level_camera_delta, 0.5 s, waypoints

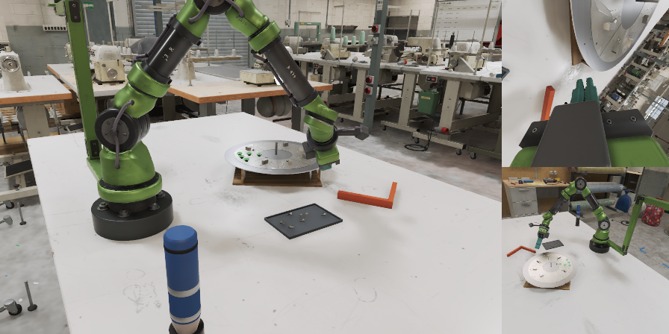R 194 321 883, 23 71 67, -22 -63 74, 6. Camera 401, 0 35 94, 100 -1 0

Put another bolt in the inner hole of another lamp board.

R501467604454535466494
